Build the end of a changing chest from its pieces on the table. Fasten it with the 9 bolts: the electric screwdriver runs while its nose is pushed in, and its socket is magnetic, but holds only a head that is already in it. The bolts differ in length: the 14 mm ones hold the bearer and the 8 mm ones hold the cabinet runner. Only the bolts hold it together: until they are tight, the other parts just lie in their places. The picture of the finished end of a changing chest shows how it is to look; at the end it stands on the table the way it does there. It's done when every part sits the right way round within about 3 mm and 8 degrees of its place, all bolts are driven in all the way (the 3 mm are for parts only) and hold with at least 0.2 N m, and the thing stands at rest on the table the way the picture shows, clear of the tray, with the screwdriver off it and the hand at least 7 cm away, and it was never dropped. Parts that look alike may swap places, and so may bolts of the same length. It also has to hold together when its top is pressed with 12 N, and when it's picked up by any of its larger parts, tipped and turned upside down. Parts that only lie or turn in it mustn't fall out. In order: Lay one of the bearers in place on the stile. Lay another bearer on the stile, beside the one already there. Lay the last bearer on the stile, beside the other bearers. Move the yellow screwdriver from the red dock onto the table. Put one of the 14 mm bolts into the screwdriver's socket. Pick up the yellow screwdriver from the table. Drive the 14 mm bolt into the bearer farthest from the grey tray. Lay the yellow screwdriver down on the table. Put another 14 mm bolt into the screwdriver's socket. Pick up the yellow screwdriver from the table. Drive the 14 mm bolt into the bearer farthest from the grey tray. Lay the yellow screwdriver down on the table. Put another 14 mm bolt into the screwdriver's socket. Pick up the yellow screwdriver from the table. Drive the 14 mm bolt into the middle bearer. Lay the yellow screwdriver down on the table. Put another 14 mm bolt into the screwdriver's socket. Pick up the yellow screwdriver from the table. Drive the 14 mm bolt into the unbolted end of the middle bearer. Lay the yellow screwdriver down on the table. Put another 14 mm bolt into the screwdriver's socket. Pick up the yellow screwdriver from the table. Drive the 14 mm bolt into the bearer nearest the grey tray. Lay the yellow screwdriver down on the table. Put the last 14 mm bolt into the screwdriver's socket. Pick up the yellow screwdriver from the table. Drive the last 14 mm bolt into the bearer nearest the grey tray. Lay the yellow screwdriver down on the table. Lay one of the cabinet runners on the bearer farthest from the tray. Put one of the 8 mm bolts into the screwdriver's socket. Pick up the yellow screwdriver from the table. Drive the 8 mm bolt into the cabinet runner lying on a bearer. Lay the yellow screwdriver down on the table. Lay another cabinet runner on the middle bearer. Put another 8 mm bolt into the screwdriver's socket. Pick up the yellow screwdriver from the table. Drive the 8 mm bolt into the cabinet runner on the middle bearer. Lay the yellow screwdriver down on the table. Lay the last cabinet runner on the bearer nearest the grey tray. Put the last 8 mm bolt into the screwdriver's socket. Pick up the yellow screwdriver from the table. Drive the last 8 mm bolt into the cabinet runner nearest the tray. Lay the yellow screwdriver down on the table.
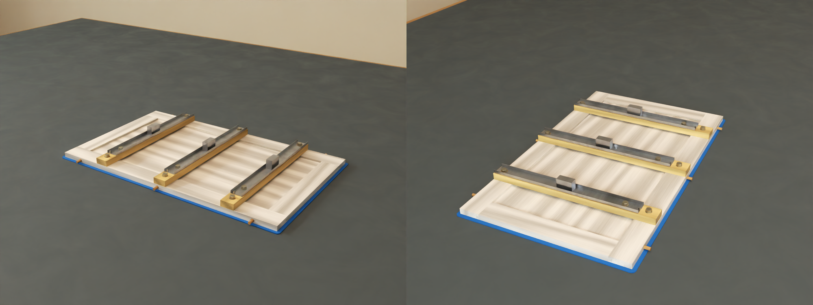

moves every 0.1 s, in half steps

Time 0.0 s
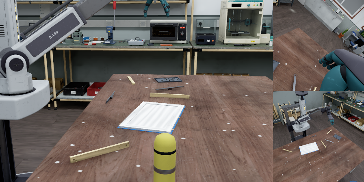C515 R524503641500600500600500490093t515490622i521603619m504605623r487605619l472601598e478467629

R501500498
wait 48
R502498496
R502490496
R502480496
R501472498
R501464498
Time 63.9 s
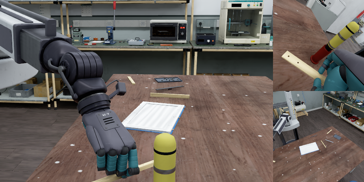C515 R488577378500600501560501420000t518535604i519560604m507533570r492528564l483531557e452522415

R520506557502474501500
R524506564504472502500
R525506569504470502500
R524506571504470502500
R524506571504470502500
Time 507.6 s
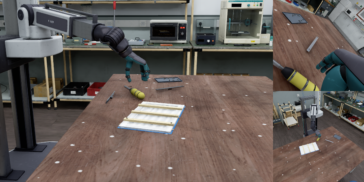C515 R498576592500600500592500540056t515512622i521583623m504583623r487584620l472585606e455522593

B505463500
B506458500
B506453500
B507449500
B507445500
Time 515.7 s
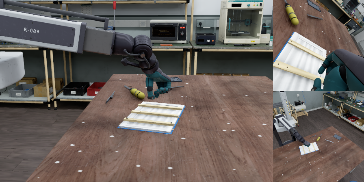C515 R515580523501600491557507582000t517534604i519562604m506536587r491531578l481532570e478524496

R497504593500486500500
R497506595500486500500
R496504597500488500500
R493502597500488500500
R494502596501488498500l501500500
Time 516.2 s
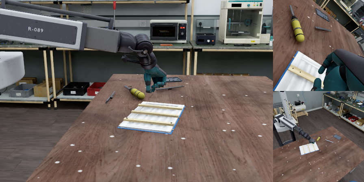C515 R514582549502599490547508588000t517534604i519562604m506536587r491531578l481533570e480525518

R494502596501488498500
R491502597500488500500
R489502596500488500500
R489502596500488500500
R488502597500486500500
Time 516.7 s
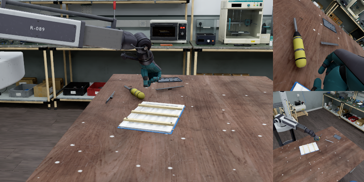C515 R511582576503599488537510592000t517534604i519562604m506536587r491531578l482532570e480525540

R487502596500486500500
R488502595500488500500
R486502594501488498500
R486502594501488498500
R485502596500488500500
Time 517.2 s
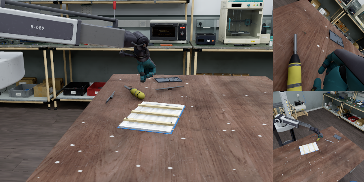C515 R507583599506599488527510596000t517534604i519562604m506536587r491531578l482532570e481526563

R485502596500488500500
R482502592500488500500
R480502591500488500500
R480504591501486498500
R480504591501486498500
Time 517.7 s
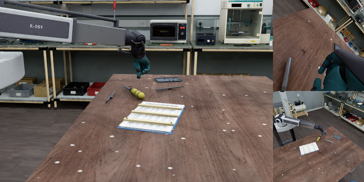C515 R502584625507599487516512598000t517534604i519562604m506536587r491531578l482532570e480527586

R480504588500488500500
R481506582500490500500
R482514565501492498500
R488526541501494498500
R494530520
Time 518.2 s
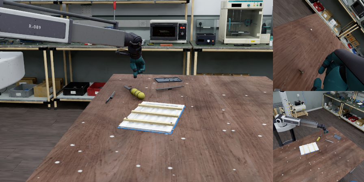C515 R497588644510599487507513599000t517534604i519562604m506536587r491531578l482532570e478530604

R500524504
R501512498
R501504498
hold
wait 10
R501500498
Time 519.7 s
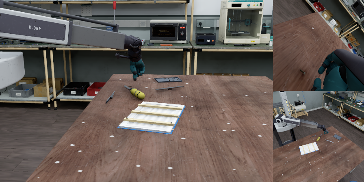C515 R497591645510599487507512599000t517534604i519562604m506536587r491531578l482532570e478533605

R496504500
R488510501500502500500
R478516500500504500500
R473522500500506500500
R478524500500506500500
